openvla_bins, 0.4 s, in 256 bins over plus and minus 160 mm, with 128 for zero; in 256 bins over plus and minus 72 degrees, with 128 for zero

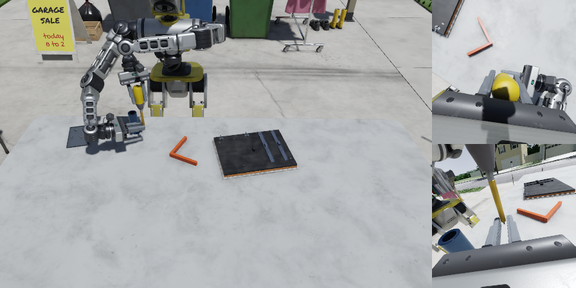R -324 -77 1412, 90 -16 41, 42 61 -68, 14. L -311 -179 1318, 15 92 37, -91 28 -31, 37. Base. Camera 978, 0 -75 -66

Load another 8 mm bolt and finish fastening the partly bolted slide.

126 128 127 128 128 128 33 128 123 123 128 128 128 64 128 128 128
